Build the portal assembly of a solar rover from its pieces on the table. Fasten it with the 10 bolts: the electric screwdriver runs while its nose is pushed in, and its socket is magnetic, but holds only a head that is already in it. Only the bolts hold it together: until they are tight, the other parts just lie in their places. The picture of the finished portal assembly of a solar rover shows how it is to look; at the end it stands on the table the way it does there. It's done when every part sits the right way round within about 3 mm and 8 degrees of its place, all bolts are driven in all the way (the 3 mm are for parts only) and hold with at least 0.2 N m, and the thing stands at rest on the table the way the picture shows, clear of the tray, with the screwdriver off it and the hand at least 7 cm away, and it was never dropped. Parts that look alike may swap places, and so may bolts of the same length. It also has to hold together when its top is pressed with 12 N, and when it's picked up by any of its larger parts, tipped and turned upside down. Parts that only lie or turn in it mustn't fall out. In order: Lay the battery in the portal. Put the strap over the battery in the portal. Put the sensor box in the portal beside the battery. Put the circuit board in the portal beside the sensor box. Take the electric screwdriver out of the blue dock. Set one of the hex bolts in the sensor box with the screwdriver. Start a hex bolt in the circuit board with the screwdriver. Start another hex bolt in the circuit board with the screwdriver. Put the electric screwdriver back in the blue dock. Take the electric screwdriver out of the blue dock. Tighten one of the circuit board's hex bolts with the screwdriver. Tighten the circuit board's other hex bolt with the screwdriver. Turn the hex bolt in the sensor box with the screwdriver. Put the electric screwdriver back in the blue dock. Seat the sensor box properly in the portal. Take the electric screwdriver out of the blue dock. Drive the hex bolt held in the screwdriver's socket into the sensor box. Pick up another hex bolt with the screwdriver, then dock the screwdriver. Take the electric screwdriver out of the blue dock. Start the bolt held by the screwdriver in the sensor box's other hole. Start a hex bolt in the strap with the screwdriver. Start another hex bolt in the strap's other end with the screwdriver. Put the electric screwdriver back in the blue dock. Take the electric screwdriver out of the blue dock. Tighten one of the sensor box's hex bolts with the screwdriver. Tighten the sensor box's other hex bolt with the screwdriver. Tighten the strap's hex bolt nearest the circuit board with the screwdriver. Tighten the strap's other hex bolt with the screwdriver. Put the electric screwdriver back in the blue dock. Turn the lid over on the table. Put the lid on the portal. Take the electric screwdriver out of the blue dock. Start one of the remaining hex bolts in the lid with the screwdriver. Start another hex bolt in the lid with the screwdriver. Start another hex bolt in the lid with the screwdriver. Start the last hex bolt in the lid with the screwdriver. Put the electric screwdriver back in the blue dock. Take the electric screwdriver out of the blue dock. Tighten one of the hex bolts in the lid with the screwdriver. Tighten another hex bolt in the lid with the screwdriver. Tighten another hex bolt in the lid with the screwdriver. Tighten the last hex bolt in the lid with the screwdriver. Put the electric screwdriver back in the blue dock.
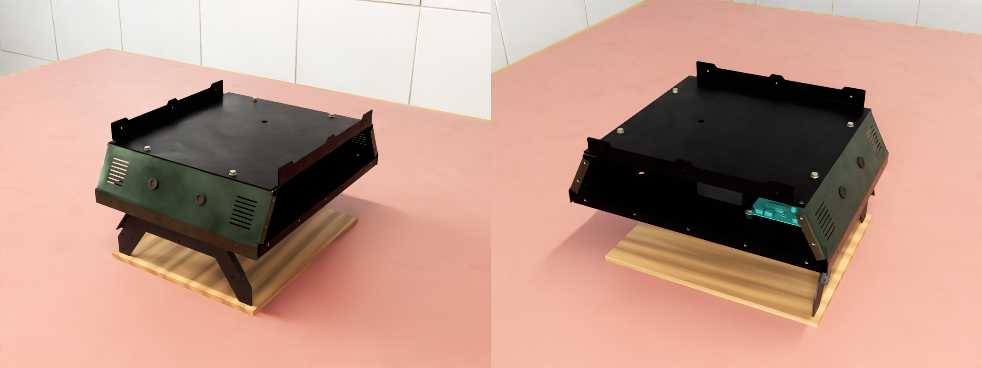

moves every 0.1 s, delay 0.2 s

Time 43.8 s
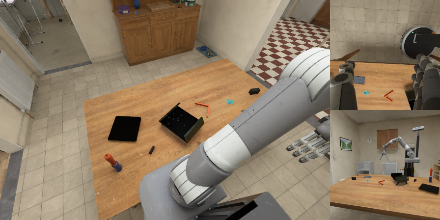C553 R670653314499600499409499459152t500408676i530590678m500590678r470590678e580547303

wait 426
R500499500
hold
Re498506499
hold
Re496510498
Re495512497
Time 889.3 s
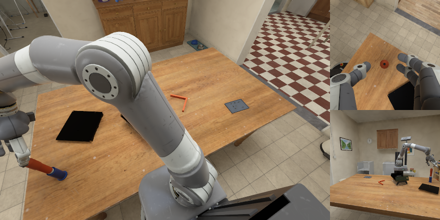C553 R369623294475589463419501558063t500452676i530539678m500539678r470622659e481539300

R499502498516500490500i500512502
R499505498515499490500
R500509498514499490500
R500514498511499493500t500498500m500501500
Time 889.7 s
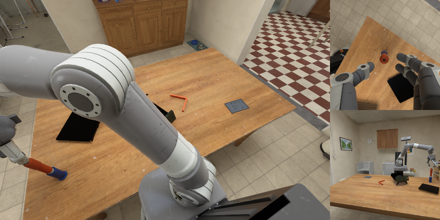C553 R368624295489598485419499558059t500458676i530540678m500540678r470624657e474541293

R500520498507499495500
R500528499504499497500
R499534500
R500537500
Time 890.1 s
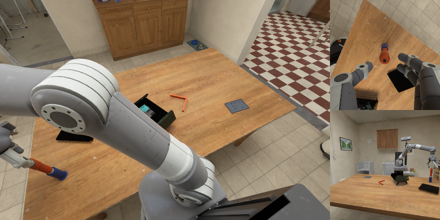C553 R368631294498600499418499557064t500455676i530542678m500542678r470625657e467545289

R501538501500500500500
R501536500
R500533499
R500525499
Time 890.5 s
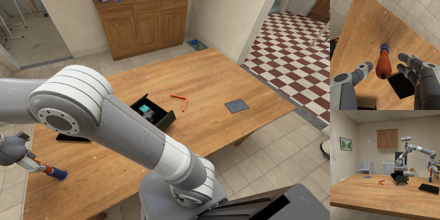C553 R368648294499600500418499557064t500455676i530542678m500542678r470625657e463548289

R500517499
R500508500
R500503500
hold
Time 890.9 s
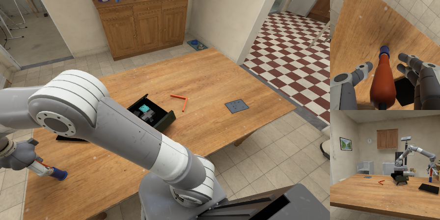C553 R368658294499600500418499557064t500455676i530542678m500542678r470625657e460551290

hold
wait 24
R501500500
R501503500t500506499i500496499m500496499r500499501
R502507500501500499500t500513498i500490499m500490499r500495504
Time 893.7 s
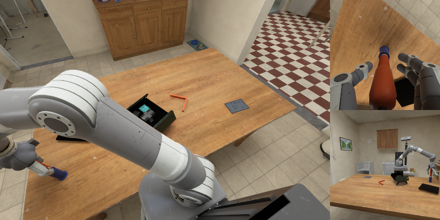C553 R368658294499600500418499557064t500455676i530542678m500542678r470625657e460551290

R501507500t500519496i500485497m500485497r500492507
R500505500t500498501i500501501m500501501r500502498
Rm500506501
R501501500t500490502
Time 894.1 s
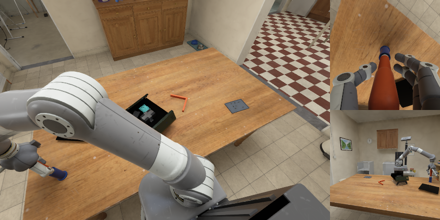C553 R368661294500600501418499557040t500468674i530532677m500532677r470621661e459552290

Rt500504500i500495500m500495500
Rt500505500i500495500m500495500
Rt500505500i500494500
Rt500505500i500495500m500496500
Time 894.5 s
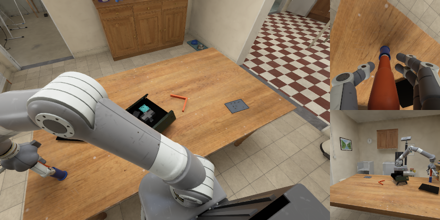C553 R368661294500600501418499557050t500462676i530535678m500535678r470622660e459552290

Rt500505500i500495500m500496500
Rt500505500i500495500m500496500
Rt500505500i500495500m500496500
Rt500505500i500495500m500496500
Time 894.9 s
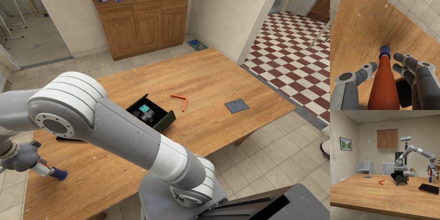C553 R369661294500600501418499557039t500468676i530529678m500530678r470622660e459552290

Rt500505500i500495500m500496500
Rt500505500i500495500m500496500
Rt500505500i500495500m500496500
Rt500499500i500495500m500496500
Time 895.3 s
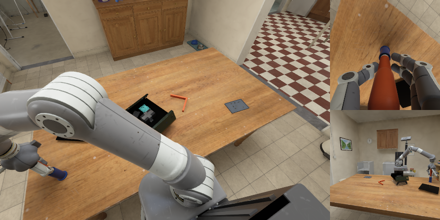C553 R369661294500600501418499557028t500474676i530522678m500525678r470622660e459552290

Rt500499500i500494500m500496500
Ri500494500m500496500
Ri500494500m500496500
Ri500494500m500501500
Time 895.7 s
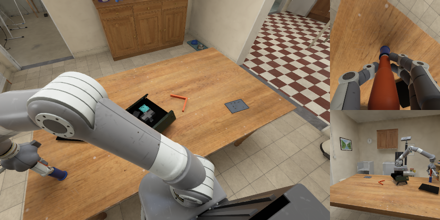C553 R369661294500600501418499557024t500474676i530517678m500521678r470622660e459552290

Ri500494500m500501500
Ri500494500
Rt500511496i500492496m500491497r500501499
Rt500521492i500485492m500483494r500497502
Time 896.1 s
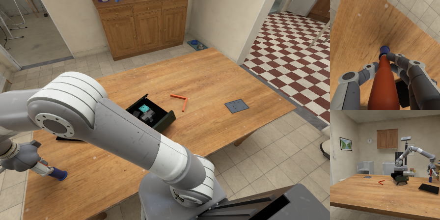C553 R368661294500600501418499557024t500474676i530510679m500521678r470622660e459552290

Rt500528488i500481489m500479492r500493505
Rt500526489r500493506
Rm500479492r500495503
Rr500498502
Ri500483492r500496502
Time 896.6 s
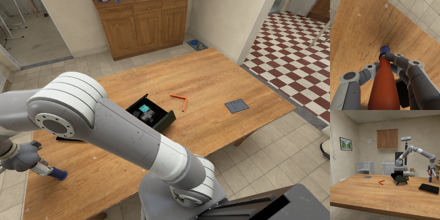C553 R369661294500600501418499557019t500477675i530508677m500519677r470612668e459552290

Rr500493504
Rr500493504
Rr500493504
Rr500494503
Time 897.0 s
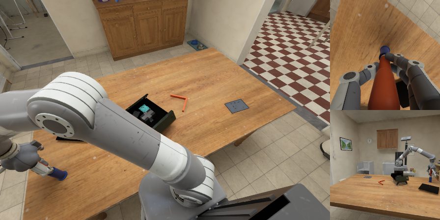C553 R369661294500600501418499557019t500477675i530508677m500519677r470605671e459552290

hold
Rr500497501
Rr500497501
Rr500496501
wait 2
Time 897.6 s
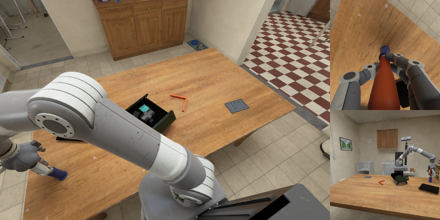C553 R369661294500600501418499557019t500477675i530508677m500519677r470595676e459552290

hold
hold
hold
hold
Rm500478491
hold
hold
hold
Ri500484492
hold
hold
hold
hold
hold
hold
hold
hold
hold
hold
hold
hold
hold
hold
hold
hold
hold
hold
Ri500484493
hold
hold
hold
hold
Rt500526488
hold
hold
hold
hold
hold
hold
hold
hold
hold
hold
hold
hold
hold
hold
Ri500485493
hold
hold
hold
hold
hold
hold
hold
hold
hold
hold
hold
hold
hold
hold
hold
Rm500477490
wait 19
R500496500
R500487500
R501475500
R502465500
R502462500
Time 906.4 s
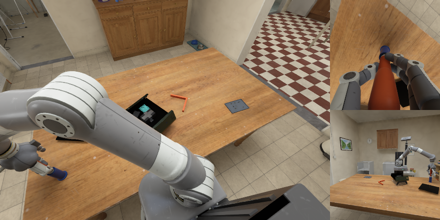C553 R369659294500600501418500557018t500477675i530508677m500519677r470594676e460551290

R500462501t500525489
R502465503
R508470507500498500500
R518477514500495500500
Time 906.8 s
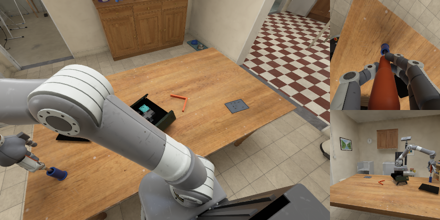C553 R369644294500600501418499557018t500477675i530508677m500519677r470594676e464547289

R530486525500492500500i500486493
R537492533500490500500
R540494536499490499500
R540494536499490499500
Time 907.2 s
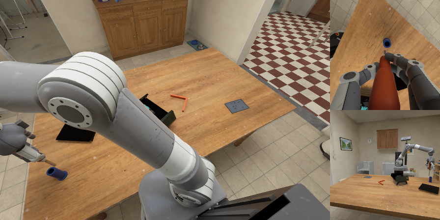C553 R379634303499600501413498549018t500477675i530508677m500519677r470594676e476539291

R538494536500490500500
R538494535500489500500
R539495533500489499500
R539496533500490499500
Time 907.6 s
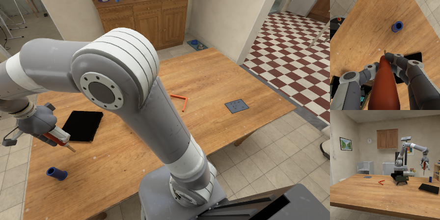C553 R394632317499600501407498536018t500477675i530508677m500519677r470594676e487534292

R537495533500490499500
R536495534500490499500
R537495533500490499500
R538494532500489499500
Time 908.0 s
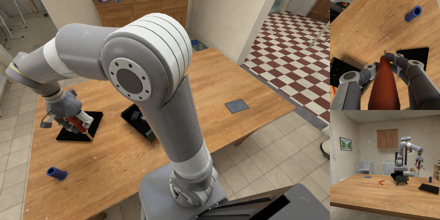C553 R411630331499600500402499520018t500477675i530508677m500519677r470594676e498530292

R537492532500489500500
R536493533500490500500
R536493535500490499500
R536494535500490499500
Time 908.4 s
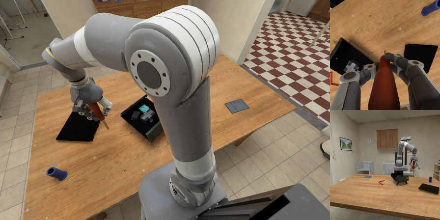C553 R428628346499600500400499503018t500477675i530508677m500519677r470594676e505528291

R537494535500490499500
R539494534500489499500
R539495533500489500500
R538496533500490500500
